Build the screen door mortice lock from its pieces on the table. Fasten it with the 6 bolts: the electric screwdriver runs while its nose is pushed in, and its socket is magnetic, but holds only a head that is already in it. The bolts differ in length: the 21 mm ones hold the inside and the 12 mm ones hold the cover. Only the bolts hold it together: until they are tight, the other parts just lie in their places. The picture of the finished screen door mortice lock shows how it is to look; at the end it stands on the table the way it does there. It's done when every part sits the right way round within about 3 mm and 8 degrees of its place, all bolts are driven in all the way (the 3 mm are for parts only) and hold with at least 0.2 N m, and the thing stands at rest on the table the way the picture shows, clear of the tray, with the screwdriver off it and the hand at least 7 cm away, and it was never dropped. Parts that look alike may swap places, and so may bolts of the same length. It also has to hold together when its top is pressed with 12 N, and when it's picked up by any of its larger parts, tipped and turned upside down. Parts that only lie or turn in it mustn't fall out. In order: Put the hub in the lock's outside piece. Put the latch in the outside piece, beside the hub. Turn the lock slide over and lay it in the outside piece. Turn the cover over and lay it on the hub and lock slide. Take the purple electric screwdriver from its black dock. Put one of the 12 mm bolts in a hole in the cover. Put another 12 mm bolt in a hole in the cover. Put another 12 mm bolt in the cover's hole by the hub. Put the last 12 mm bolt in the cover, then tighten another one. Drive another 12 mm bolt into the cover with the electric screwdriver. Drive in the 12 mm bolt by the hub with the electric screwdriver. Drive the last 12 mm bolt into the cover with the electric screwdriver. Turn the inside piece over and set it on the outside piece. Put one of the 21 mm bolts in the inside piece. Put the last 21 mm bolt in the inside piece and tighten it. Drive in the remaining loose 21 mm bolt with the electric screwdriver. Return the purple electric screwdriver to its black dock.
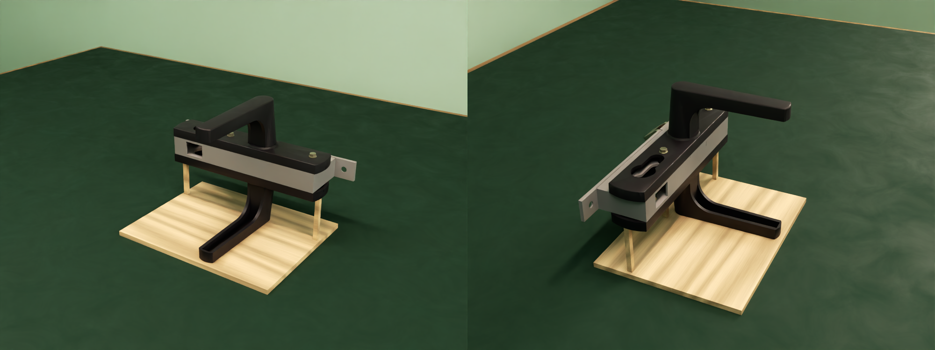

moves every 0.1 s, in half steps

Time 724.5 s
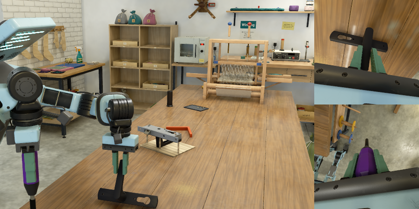C514 R431596442500600500528500404034e365575420 L472634529498600492403500523021e436595600

L507506540465500507500
L509506546457500509500
L509510550453500512500
L509514550453500512500
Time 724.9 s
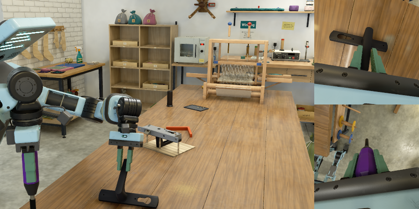C514 R431596442500600500528500404034e365575420 L474635538492592462403501523021e435605620

L507518547453500512500
L509520546453500512500
L508524544453500512500
L508526542455500511500
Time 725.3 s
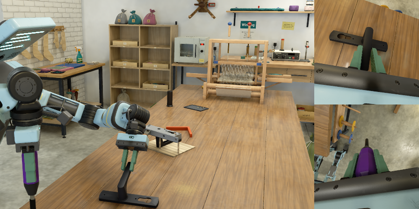C514 R430596442500600500528500404034e365575420 L476640548485572433403501523021e428617635

L507524535458500508500
L506520529465502507500
L504516523473500505500
L503514517479500503500
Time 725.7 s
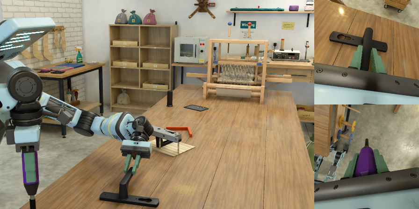C514 R430596442500600500528500404034e365575420 L477645554481551416403501522021e422625640

L502508511488500503500
L501504506494500501500
L500502504497500499500
hold
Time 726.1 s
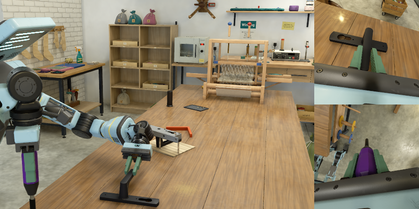C514 R430596442500600500528500404034e365575420 L478646556480544413403501522021e420627640

hold
hold
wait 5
L500504500500500500515
hold
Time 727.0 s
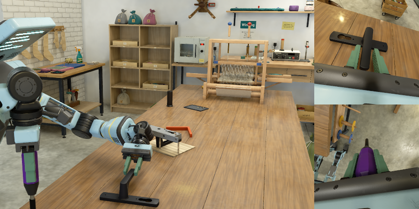C514 R430596442500600500528500404034e365575420 L478647556480544412402501522036e420627640

hold
L500498500
hold
hold
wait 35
